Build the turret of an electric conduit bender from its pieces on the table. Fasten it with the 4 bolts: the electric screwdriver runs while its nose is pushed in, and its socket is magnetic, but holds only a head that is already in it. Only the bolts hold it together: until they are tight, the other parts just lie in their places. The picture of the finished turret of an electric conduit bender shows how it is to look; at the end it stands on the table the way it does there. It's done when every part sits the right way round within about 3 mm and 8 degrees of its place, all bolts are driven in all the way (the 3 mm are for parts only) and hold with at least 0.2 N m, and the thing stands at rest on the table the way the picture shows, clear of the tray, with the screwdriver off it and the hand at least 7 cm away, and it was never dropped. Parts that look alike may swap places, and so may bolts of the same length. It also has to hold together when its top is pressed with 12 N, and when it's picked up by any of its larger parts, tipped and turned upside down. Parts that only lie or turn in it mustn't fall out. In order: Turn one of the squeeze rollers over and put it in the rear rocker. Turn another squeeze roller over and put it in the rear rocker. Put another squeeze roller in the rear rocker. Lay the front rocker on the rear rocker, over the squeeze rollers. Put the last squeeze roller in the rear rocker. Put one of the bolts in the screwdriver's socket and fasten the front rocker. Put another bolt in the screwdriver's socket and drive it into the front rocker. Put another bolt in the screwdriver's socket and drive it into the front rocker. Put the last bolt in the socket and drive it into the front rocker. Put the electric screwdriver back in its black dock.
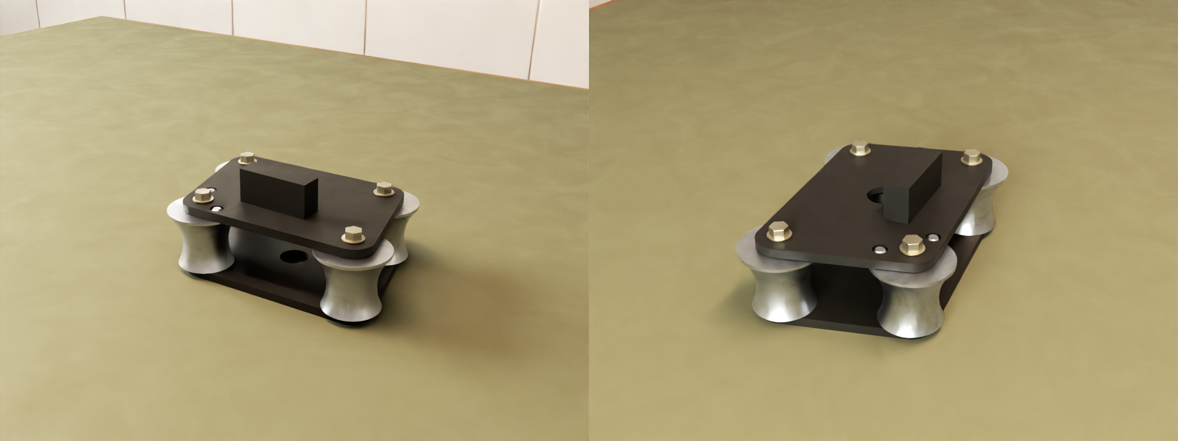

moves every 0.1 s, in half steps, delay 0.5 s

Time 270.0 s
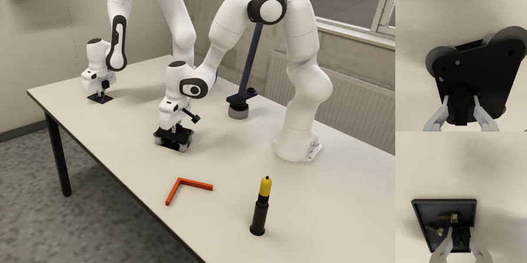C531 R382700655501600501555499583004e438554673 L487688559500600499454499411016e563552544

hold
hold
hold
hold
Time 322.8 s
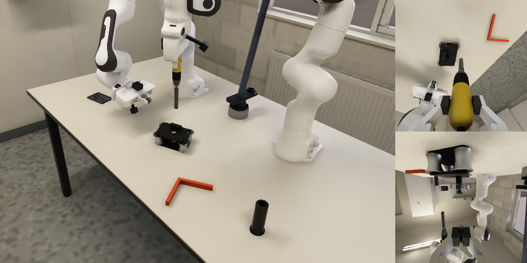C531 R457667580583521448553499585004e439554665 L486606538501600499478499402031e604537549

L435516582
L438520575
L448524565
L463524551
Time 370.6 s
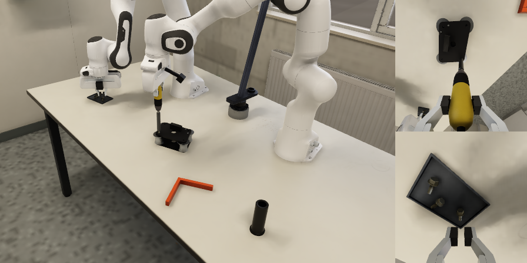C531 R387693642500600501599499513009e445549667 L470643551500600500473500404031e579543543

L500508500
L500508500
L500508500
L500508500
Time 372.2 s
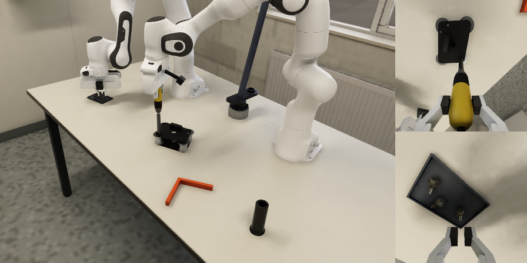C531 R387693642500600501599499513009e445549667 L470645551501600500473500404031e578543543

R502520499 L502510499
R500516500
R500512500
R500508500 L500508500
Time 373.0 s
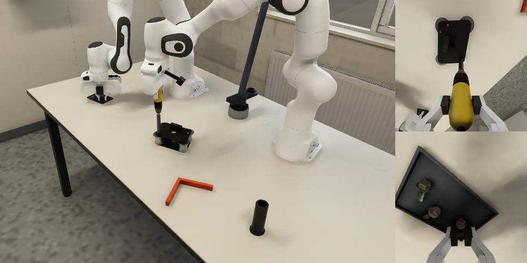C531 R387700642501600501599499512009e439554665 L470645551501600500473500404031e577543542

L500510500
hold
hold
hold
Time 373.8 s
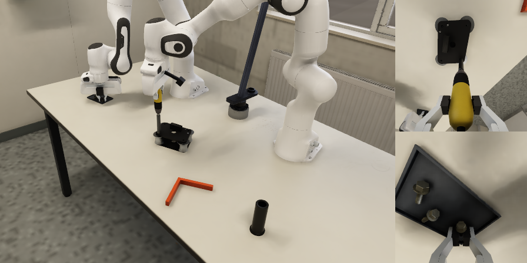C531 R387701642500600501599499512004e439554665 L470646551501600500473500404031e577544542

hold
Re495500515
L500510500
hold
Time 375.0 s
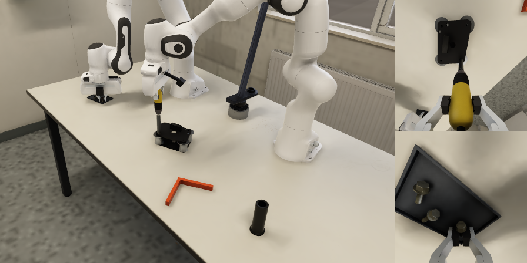C531 R387701642500600501599499512004e438555667 L470646551501600500473500404031e577544542

hold
hold
hold
hold
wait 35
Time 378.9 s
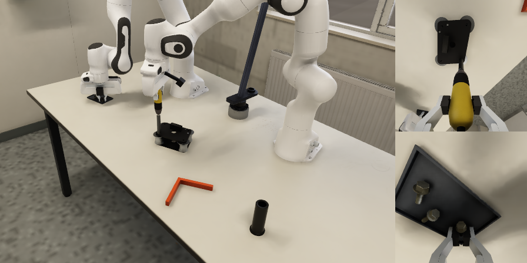C531 R387701642500600501599499512004e438554667 L470646551501600500473500404031e577544542

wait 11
R500498500 L502506499
R502490499 L502492499
R502478496499502498500 L499472498501502502500
R503462489501508494500 L492452495500510500500
R505450478503512489500 L481428493498518501500
R510446463504518483500 L466416483500524500500
R517450452506522480500 L455414473500528500500
R523458439509524476500 L445418464500528500500
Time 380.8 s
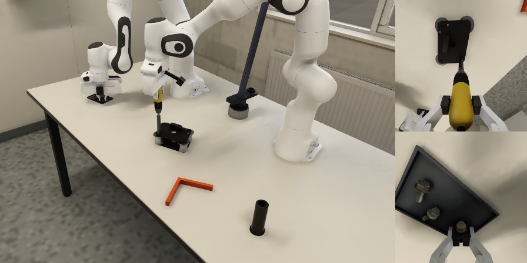C531 R387699641501600501599499511004e440553668 L470644551501600500473500404031e578543543

R525464430510526475500 L439428462500524500500
R527470422513526476500 L439444465500516500500
R529474421513526476500 L447458471499508503500
R533480421513526476500 L462474481
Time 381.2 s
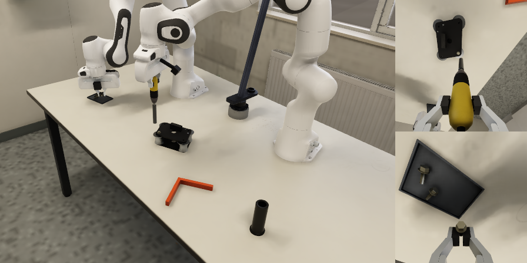C531 R389688634511599503599489498004e448548667 L464628548500600500457500410031e579543542

R533482424514526477500 L477486486
R533484424516524476500 L490498492
R531484425517524478500
R532486426517524478500
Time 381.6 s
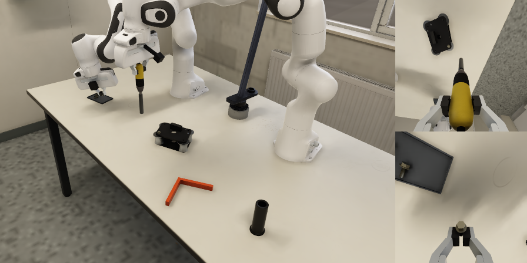C531 R395682619529595507594473478004e449548663 L452616541500600500445500416031e571547539

R534488425519522477500 L500498500
R534488425519522477500
R533488428521522477500
R532488429521520477500
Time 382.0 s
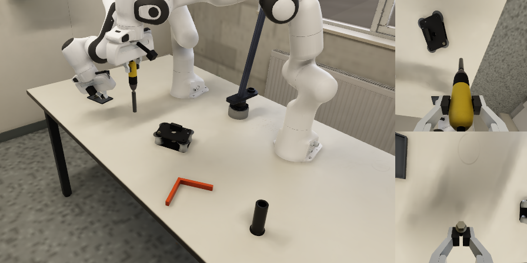C531 R402678603546588511582463457004e445552657 L449615539499600500445499416031e569548538

R533490428521520477500
R533488428524518478500
R533486428525518480500
R537488426525518480500
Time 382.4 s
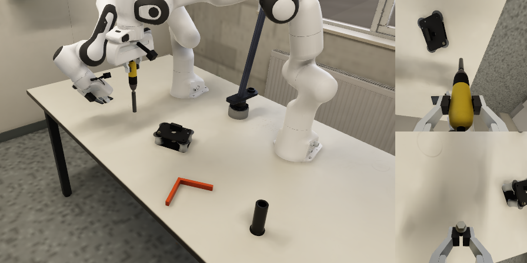C531 R409675588561578514567459439004e440558650 L449615539499600499445499416031e569548538

R538488425524516478500
R541490425526514477500
R541490425527514479500
R541494425529514478500
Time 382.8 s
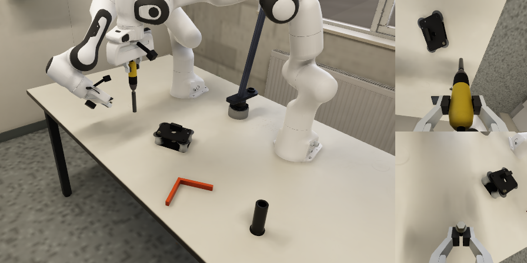C531 R416672573574565518552462423004e435568642 L449615539499600499445499416031e569548538

R541494425529514478500
R546496430530512479500
R553494437528510481500
R561496451528508481500
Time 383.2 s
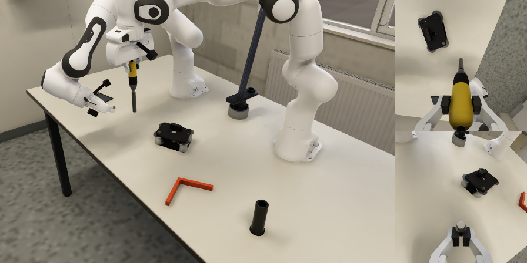C531 R424669557584550520537473411004e432580632 L449615539499600499445499416031e569548538

R563496466525508483500
R564496482518506487500
R557498493511504491500
R542500503
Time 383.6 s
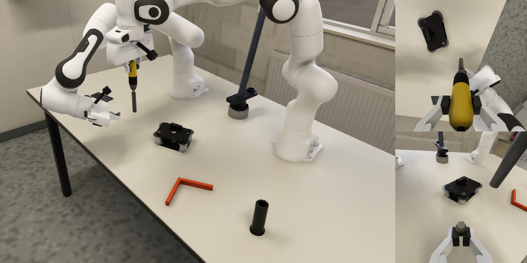C531 R434668542592534522527488404004e432594623 L449615539499600499445499416031e569548538

R526500508502500499500
R510498505
hold
R500500500
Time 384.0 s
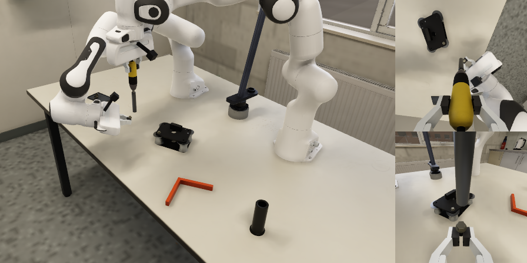C531 R447667538595521522522500403004e435597620 L449615539499600500445499416031e569548538

hold
hold
hold
hold
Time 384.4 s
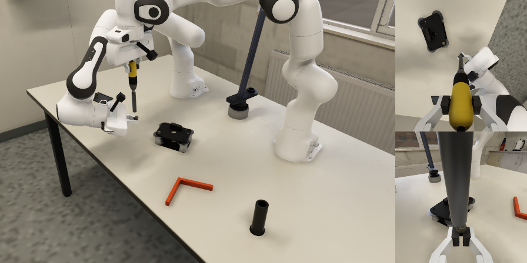C531 R451667539595521522522501403004e435594621 L449615539499600500445499416031e569548538

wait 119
L500500500
L503504501
L504510500
L506516499
L506520499
L504518500500502500500
L504514500500506500500
L503510501500510500500
L500506500500512500500
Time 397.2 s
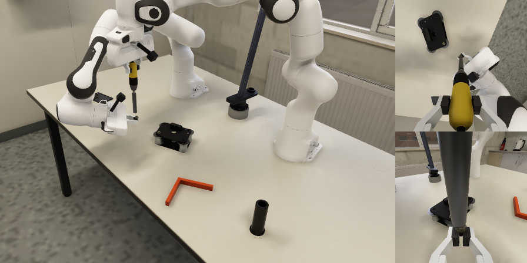C531 R451667539595521522522501403004e435594621 L449616539499600499445499416031e569548538

L500502500500514500500
L500500500500510500500
hold
L500500500500498500500
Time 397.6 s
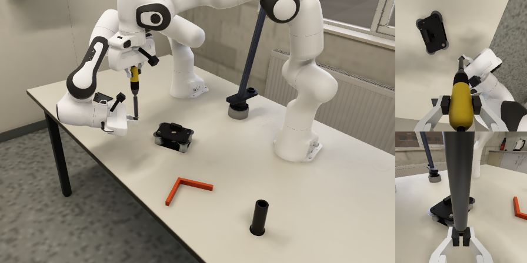C531 R451667539595521522522501403004e435594621 L450620538499600500443499418031e569548538

L500500500500494500500
hold
R500498500 L500500500500498500500
hold
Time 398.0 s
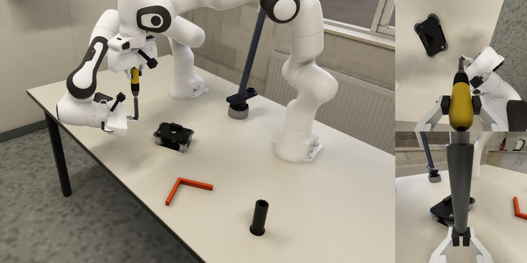C531 R451667539595521522522500403004e435594621 L450621538499600499436499423031e569548538

hold
hold
hold
hold
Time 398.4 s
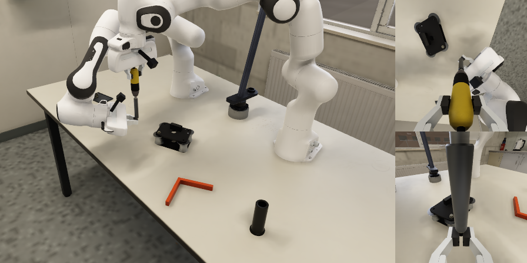C531 R451667539595521522523501403004e435594621 L450621538500600500439499421031e569548538

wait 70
R500500500500500500517
hold
hold
hold
hold
hold
R497500499 L504496502
R490496499 L512496504
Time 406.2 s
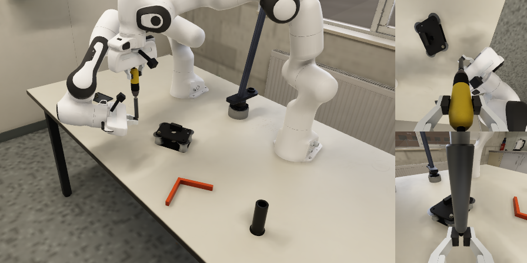C531 R451667539595521522522500403020e435594621 L450621538500600500439499421031e569548538

R479494504499500503500 L526496508
R460494515495500508500 L547496511
R450494533491498512500 L568498519
R447494556488498519500 L585498528
R454496575484496524488 L594502534501500497500
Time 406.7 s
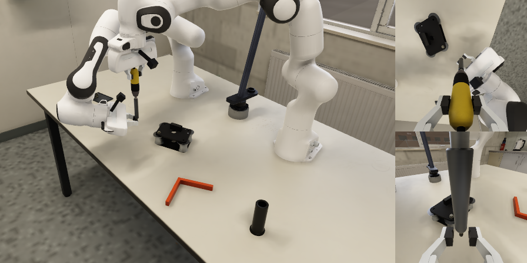C531 R450667539595521522523500403021e435594621 L451621539499600500439499421031e570547538

R462498591482496528500 L598504538
R470502600482494528500 L600508540
R471502605482492528500 L596512542
R466504605483492529500 L590520539
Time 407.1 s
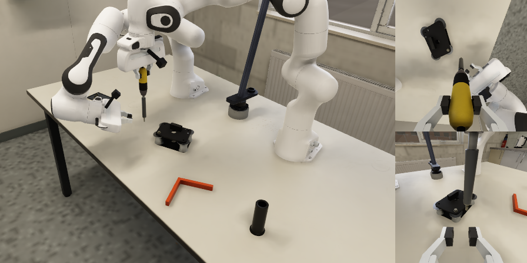C531 R442666543594528522523498403021e434588625 L462621542499600500439499421031e582541542

R462506603484492531500 L580532535
R461510601484492531500 L566542527
R456514600485492528500 L548550520
R452514598485490528500 L528548511
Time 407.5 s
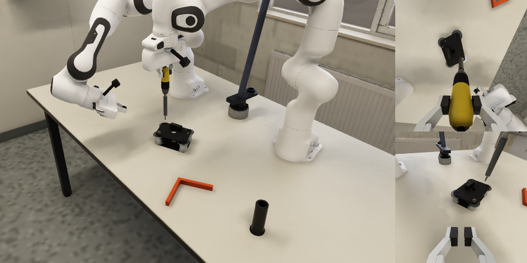C531 R435666563586547520528489405009e438568637 L483623550500600500439500421031e600537550

R453514595486490530500 L513538506
R452512593486490530500 L504524502
R452512593487488529500
R448514591488488531500 L500502500
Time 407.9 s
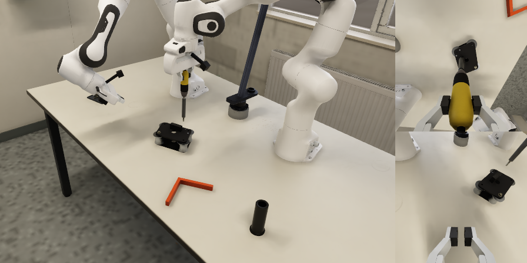C531 R426668585574566516535483408009e447554648 L498630557500600500439500421031e611537554

R443516587488488531500
R436518584488488531500
R433520581488488531500
R430522581488488531500
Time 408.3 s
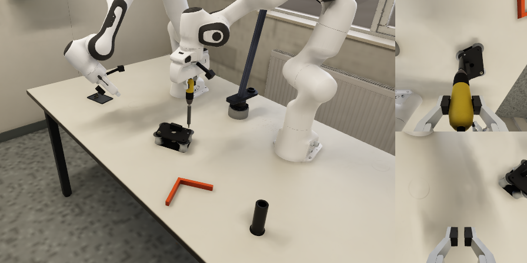C531 R416671605558580513545481413009e454547657 L501638558500600500439500421031e609537554

R426528578490488530500
R422534571491488531500
R423542562491488531500
R429546553493488530500e452522513
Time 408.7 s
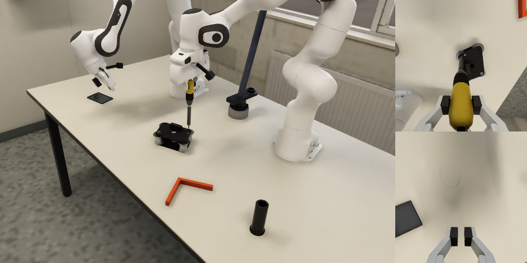C531 R404674623539592509557484419009e458544663 L501638558500600500439500421031e609537554

R443550537494490525500
R458548523495494519500
R474540511497496514500
R484526505
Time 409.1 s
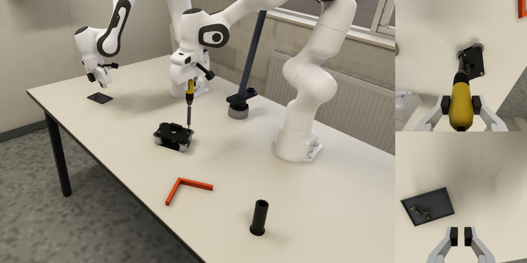C531 R389680639518598504567491426009e453545666 L501638558500600500439500421031e609537554

hold
R496504498
hold
hold
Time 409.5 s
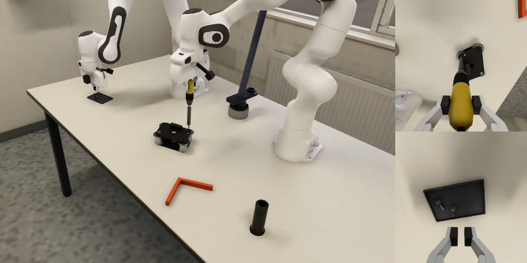C531 R378690646502600501573499431009e444550667 L501638558500600500439500421031e609537554

hold
hold
hold
hold
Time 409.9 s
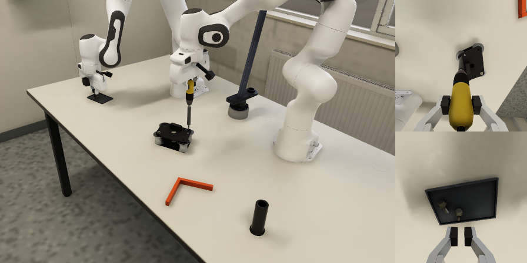C531 R377692646500600500573500432009e442551667 L501638558500600500439500421031e609537554

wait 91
L498500501
L498502501
L497504499
L499504498
L500506500
L500504500
L498504501
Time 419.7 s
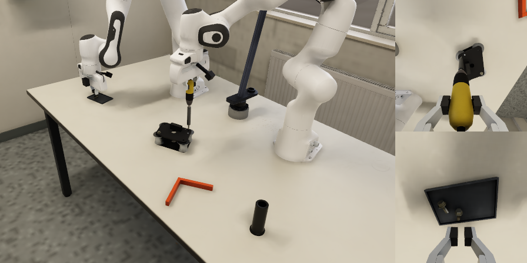C531 R377692646500600500573500432009e442551667 L501638558500600500439500421031e609537554

hold
L500500500
hold
hold
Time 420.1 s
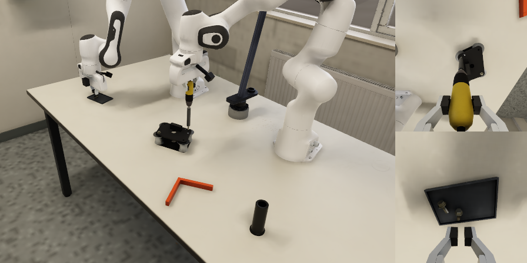C531 R377692646500600500573500432009e442551667 L500640558500600500439500421031e608537554

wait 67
L500500500
L500506500
L500510500
L500512500
L500510500
L500508500
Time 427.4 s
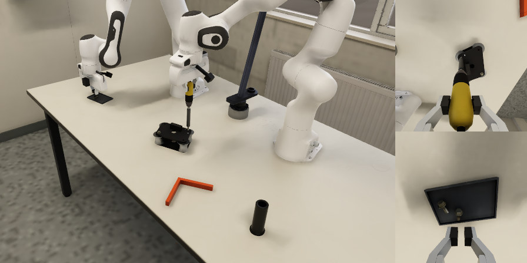C531 R377692646500600500573500432009e442551667 L500640558500600500439500421031e607537554

L500508500
L500510500
L500512500
L500512500
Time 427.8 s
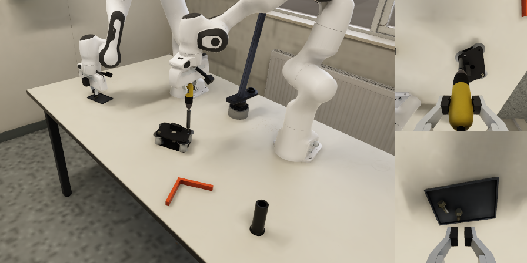C531 R377692646500600500573500432009e442551667 L500643558501600500439500421031e606537553

L500512500
hold
hold
L502510499
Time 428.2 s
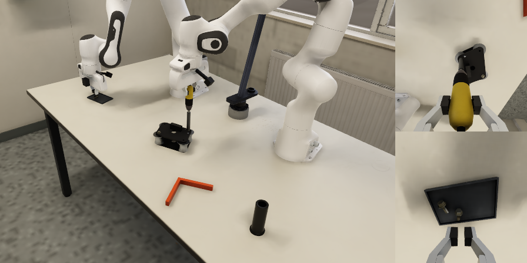C531 R377692646500600500573500432009e442551667 L500644558501600500439500421031e605537553

hold
hold
hold
hold
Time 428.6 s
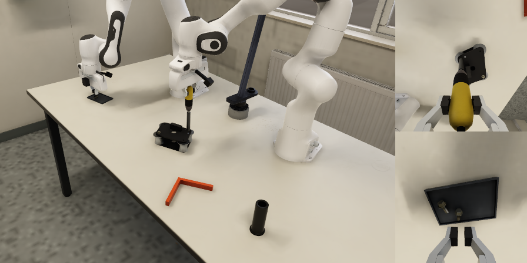C531 R377692646500600500573500432009e442551667 L500645558501600500439500421031e604537553

hold
hold
hold
hold
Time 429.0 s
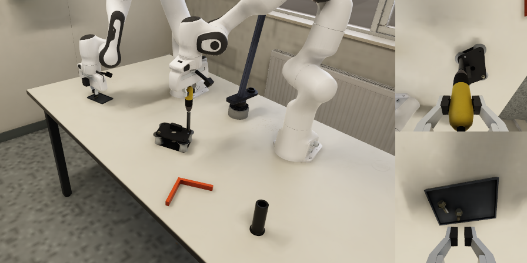C531 R377692646500600500573500432009e442551667 L500645558501600500439500421031e604537553

L500508500
R498506501
R496512500500502500500 L500510500
R494518501500504500500
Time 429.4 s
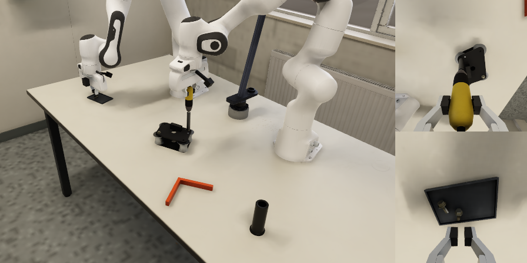C531 R377692646500600500573500432009e442551667 L500645558501600500439500421031e604537553

R494520501500506500500
R497524502
R496522500 L500510500
R497518499
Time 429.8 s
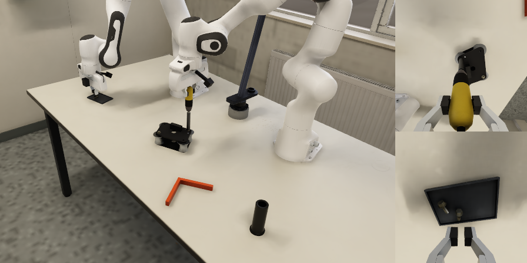C531 R376694646501600500573500431009e441552667 L500645558501600500439501421031e604537553

R500514500
R500510500
R500506500 L503508501
R500502500 L503510501
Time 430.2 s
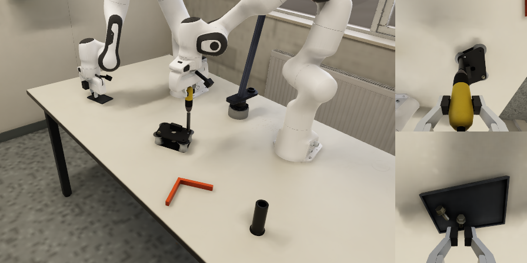C531 R375698647501600500571500429009e437555666 L500646558501600500439501421031e604537552

R500500500501500502491
L500508500
R500500500500500500500
L500510500
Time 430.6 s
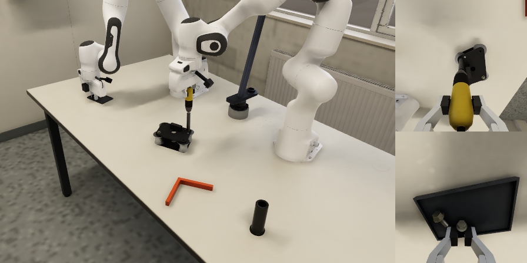C531 R375700647501600500571500429009e436557665 L500646558501600500439501421031e603537552

hold
hold
hold
hold
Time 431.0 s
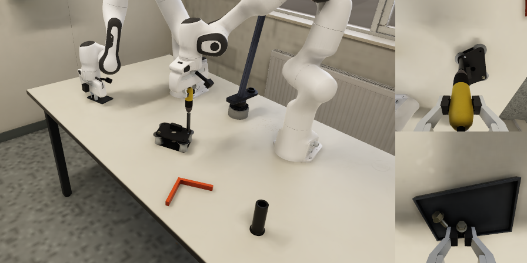C531 R375700647500600500571500429005e436557665 L500646558501600500439500421031e603537552

L500510500
hold
hold
hold
